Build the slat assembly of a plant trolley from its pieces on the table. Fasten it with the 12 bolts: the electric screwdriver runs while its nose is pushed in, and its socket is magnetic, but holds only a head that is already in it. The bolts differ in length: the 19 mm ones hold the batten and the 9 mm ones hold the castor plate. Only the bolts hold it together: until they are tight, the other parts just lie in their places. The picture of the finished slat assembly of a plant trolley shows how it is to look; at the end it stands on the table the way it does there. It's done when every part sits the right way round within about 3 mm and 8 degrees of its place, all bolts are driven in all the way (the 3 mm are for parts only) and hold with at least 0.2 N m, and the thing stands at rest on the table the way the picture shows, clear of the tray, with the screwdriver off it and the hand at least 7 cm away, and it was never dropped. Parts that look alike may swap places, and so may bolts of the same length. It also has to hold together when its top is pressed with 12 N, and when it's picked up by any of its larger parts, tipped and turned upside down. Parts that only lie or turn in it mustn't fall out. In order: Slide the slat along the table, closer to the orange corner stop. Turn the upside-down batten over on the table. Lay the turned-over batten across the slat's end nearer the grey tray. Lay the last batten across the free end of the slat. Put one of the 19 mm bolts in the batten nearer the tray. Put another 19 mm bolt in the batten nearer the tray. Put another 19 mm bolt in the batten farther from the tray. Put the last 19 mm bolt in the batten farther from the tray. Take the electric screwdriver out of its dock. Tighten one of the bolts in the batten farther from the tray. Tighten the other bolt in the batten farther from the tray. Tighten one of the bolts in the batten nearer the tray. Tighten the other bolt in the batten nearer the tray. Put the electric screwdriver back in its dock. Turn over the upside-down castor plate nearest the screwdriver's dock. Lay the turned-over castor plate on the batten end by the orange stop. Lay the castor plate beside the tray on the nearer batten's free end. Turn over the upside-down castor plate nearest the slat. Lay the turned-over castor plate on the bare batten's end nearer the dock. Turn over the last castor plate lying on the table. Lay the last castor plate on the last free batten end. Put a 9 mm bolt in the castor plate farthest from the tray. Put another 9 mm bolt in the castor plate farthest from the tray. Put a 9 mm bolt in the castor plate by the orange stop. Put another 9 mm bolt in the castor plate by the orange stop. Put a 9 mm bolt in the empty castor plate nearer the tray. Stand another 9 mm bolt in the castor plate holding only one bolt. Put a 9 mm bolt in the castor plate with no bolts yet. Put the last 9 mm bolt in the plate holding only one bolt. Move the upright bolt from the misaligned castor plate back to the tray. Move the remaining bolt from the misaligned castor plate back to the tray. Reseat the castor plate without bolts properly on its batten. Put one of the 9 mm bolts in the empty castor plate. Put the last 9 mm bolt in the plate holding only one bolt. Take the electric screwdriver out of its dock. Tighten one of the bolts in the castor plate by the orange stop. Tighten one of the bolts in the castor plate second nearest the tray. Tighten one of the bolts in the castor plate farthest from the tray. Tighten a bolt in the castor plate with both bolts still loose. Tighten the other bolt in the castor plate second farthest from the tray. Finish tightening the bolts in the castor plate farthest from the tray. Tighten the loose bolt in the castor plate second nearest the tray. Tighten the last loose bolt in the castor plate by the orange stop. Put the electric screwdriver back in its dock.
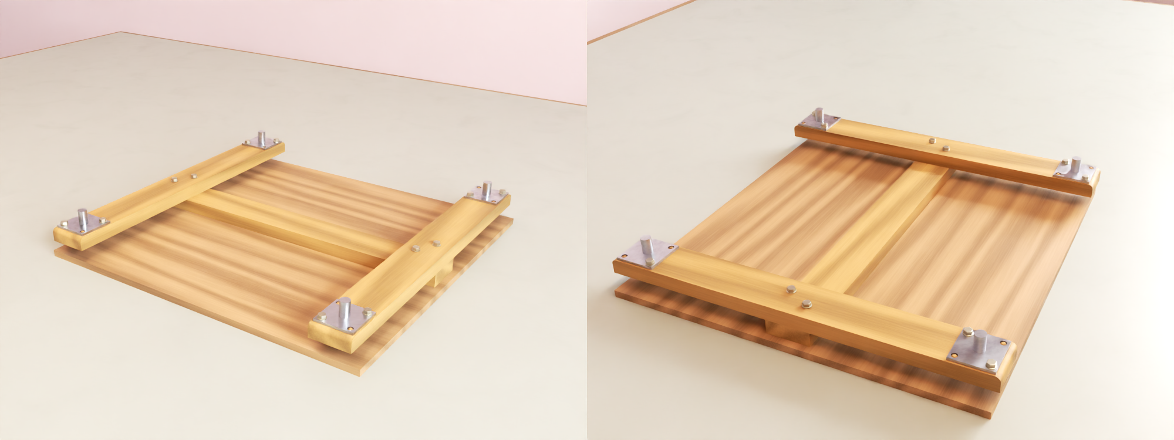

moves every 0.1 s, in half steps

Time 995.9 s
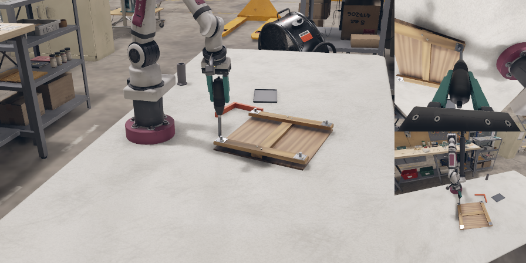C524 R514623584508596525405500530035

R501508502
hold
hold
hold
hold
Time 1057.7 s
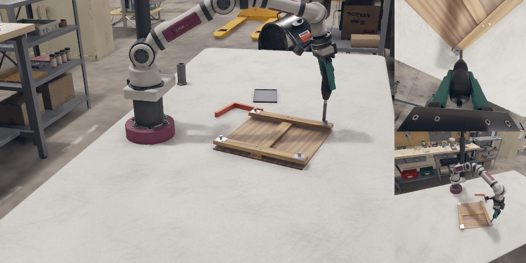C524 R605622606526596509478497598035

R500488500500500500500
R497482505495500497500
R495482506
R486480509
R472474517
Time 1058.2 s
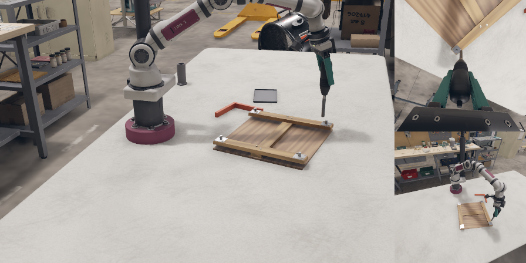C524 R603618608528596507478499598035

R453472530
R435476539
R420480546
R412482547
R408486546
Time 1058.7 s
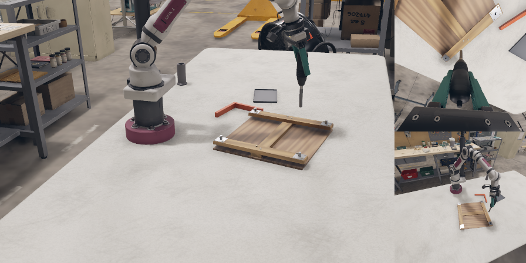C524 R584613619529596507478500598035

R408492546
R408498546
R409502543
R413506538
R420510532
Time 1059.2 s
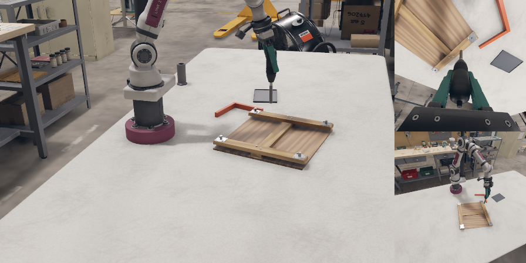C524 R560613629529596507479500598035

R434512523
R452510515
R473506508
R489502504
hold
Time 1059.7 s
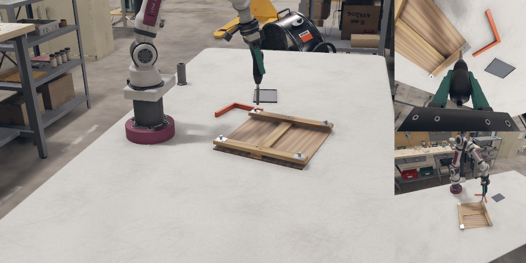C524 R551615632528596507478499598035

hold
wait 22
R500500500
R500504500
R498512501
R498518501
